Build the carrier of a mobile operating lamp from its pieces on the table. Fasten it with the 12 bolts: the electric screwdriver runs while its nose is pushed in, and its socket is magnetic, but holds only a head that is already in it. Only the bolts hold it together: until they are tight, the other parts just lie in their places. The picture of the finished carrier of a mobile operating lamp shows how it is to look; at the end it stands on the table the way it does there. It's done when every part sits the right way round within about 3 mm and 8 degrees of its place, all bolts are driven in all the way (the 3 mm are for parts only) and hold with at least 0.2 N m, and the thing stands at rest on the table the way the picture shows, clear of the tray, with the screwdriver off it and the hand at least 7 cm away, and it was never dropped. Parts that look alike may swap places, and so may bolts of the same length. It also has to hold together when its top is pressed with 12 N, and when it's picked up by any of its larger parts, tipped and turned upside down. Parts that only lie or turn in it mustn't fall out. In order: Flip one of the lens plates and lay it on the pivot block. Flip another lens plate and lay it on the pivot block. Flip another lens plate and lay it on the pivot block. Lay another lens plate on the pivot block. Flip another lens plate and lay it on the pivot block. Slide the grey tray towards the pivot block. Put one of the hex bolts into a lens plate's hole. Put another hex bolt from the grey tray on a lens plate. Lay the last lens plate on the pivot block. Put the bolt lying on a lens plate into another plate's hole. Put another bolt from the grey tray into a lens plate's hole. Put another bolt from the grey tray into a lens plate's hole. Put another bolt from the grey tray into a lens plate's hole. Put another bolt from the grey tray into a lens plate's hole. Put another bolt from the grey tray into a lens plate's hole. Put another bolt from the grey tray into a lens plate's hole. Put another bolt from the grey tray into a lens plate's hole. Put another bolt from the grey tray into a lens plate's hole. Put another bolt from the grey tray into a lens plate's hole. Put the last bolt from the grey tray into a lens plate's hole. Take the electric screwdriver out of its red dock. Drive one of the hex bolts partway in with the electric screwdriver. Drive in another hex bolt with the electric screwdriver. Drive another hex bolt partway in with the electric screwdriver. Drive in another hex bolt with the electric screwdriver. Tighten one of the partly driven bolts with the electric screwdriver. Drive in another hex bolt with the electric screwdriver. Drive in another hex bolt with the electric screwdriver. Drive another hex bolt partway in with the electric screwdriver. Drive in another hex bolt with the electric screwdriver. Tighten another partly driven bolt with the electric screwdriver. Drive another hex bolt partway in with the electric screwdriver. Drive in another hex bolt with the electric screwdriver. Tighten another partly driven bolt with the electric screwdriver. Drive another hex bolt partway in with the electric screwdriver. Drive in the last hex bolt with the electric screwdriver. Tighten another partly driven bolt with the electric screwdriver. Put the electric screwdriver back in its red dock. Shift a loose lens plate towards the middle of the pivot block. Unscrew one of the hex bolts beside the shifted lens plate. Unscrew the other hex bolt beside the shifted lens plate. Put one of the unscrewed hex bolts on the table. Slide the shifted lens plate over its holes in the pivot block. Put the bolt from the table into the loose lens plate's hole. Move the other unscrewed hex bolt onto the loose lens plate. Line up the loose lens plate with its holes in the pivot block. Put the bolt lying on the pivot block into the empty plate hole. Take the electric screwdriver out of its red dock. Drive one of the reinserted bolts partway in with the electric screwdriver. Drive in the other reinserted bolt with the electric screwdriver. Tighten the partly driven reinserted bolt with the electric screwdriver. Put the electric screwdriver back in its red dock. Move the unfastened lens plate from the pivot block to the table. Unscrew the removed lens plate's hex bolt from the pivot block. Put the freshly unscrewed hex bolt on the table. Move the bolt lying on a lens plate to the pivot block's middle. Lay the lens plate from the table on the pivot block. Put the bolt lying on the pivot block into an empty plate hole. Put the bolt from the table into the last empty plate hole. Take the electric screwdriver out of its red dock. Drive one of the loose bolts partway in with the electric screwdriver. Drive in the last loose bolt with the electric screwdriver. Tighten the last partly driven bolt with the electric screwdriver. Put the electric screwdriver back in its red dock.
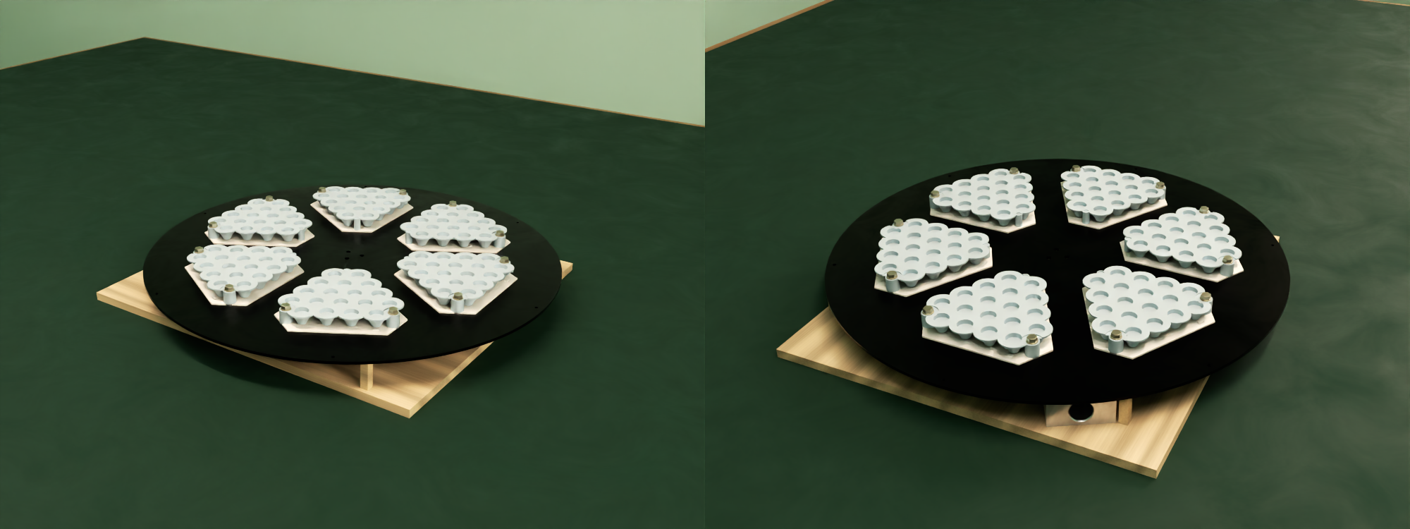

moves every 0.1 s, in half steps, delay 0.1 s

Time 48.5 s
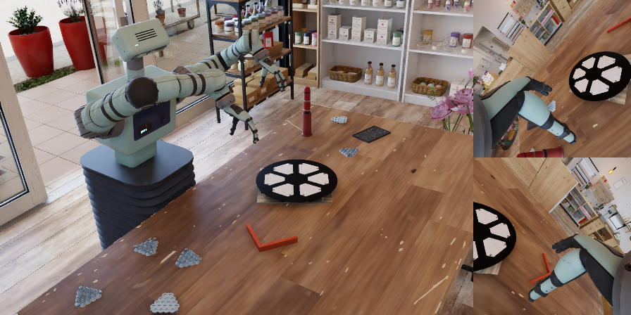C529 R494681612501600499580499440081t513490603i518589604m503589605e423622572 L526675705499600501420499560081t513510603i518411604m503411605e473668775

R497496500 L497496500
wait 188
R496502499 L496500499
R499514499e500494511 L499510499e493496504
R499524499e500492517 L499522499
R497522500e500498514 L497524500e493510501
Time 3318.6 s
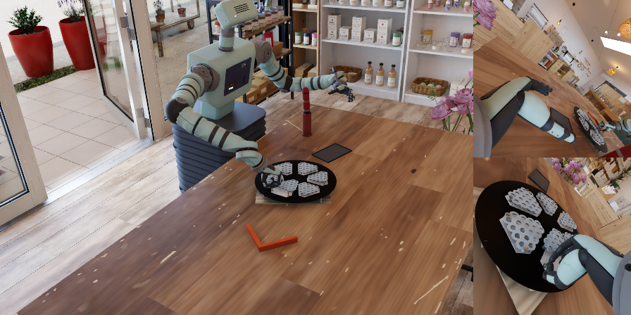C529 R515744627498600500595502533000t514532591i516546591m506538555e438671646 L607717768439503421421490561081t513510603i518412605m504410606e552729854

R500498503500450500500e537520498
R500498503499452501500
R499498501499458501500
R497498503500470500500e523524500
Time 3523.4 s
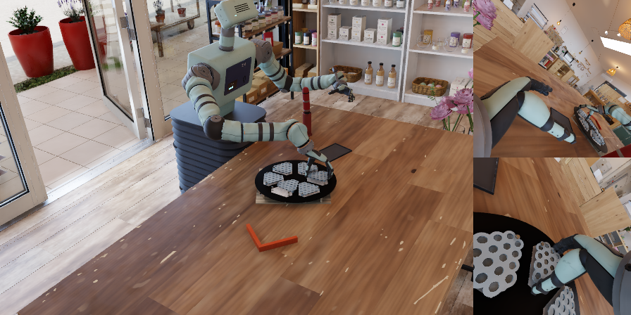C529 R560743643491599490598507483067t512498605i518579605m504577606e469690651 L608717768439503421421490561081t513510603i518412605m504410606e551729854

R499494501501500507500
Rt500508502
Rm500499500
hold
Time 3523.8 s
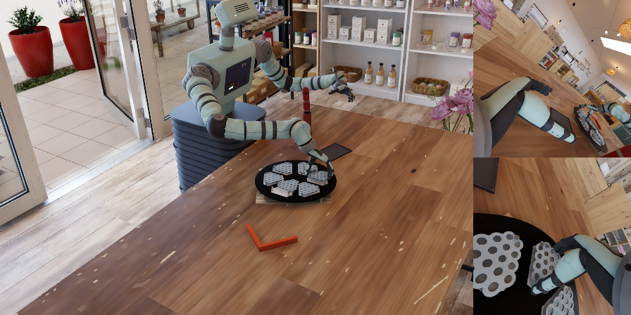C529 R561743644488599491598511483068t512498605i518578605m503577606e471689651 L608717768439503421421490561081t513510603i518412605m504410606e551729854

Rt501508501
hold
hold
hold
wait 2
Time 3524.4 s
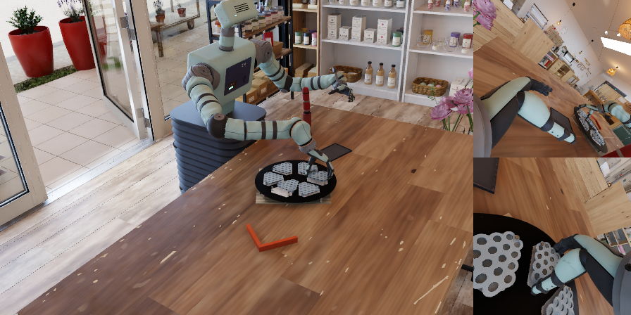C529 R561743644488599491598511483067t512498605i518578605m503577606e471689651 L608717768439503421421490561081t513510603i518412605m504410606e551729854

hold
hold
hold
hold
hold
hold
Rt500507501
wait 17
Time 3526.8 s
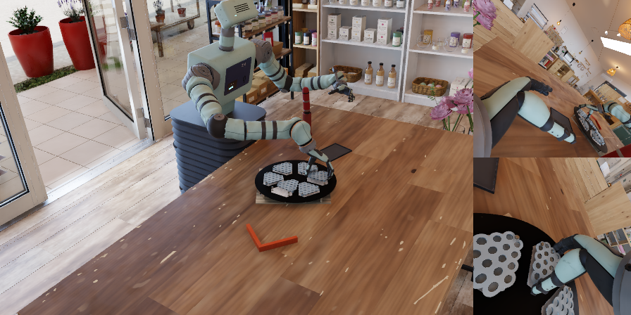C529 R561743644488599491598511483067t512497605i518578605m503577606e471689651 L608717768439503421421490561081t513510603i518412605m504410606e551729854

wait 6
Rm501500500
hold
hold
hold
hold
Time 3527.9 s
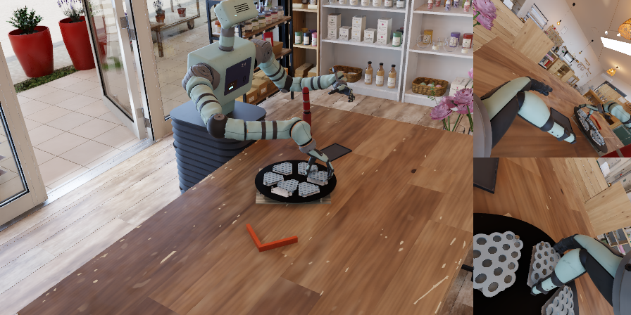C529 R561743644488599491598511483067t512497605i518578605m504577606e471689651 L608717768439503421421490561081t513510603i518412605m504410606e551729854

hold
hold
hold
Rm499500500
hold
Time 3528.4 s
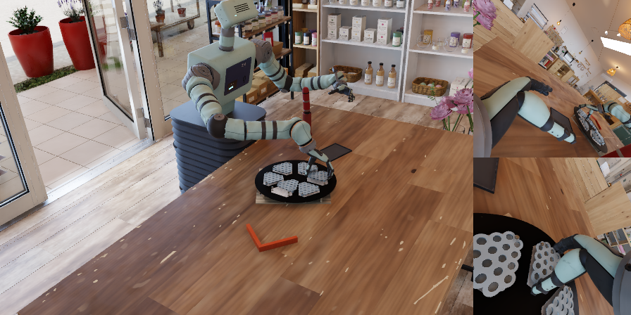C529 R561743644488599491598511483068t512497605i518578605m503577606e471689651 L608717768439503421421490561081t513510603i518412605m504410606e551729854

hold
hold
hold
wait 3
Rt501507502
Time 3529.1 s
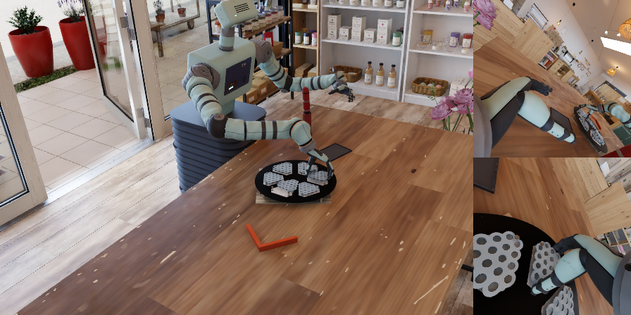C529 R560743644488599491598511483068t512497605i518578605m503577606e471689651 L608717768439503421421490561081t513510603i518412605m504410606e551729854

Ri499489501
hold
hold
hold
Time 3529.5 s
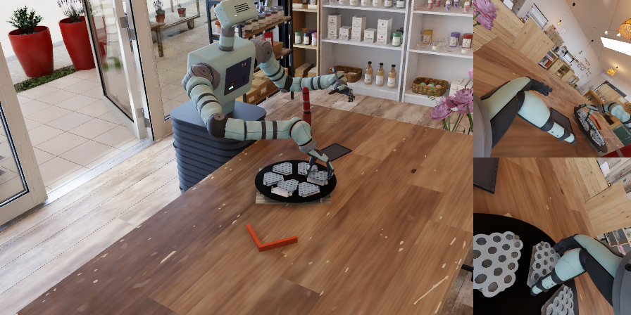C529 R561743644487599491598511483068t512497605i517578605m503577606e471689651 L608717768439503421421490561081t513510603i518412605m504410606e551729854

hold
Rt500507501
Ri500490501
Rt500503501i500495501
R496494501t501500500i500501500
Rt500499500m500501500
Rt500498500i500501500m500502500
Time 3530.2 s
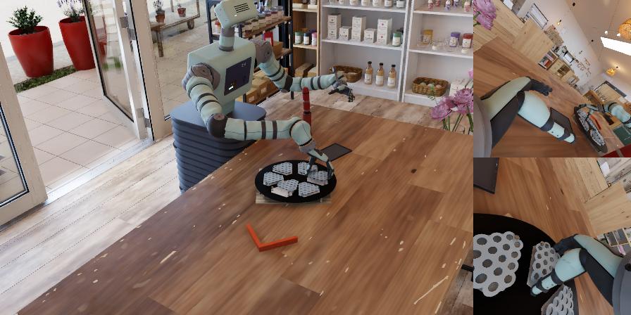C529 R560742644488599491598511483070t512497605i517581605m503578606e471689651 L608717768439503421421490561081t513510603i518412605m504410606e551729854

Rt500498499i500501500m500503500
R497496500t500497499i500502500m500504500
R497494500t500496499i500507499m500510500
R499492501t500496499i500507499
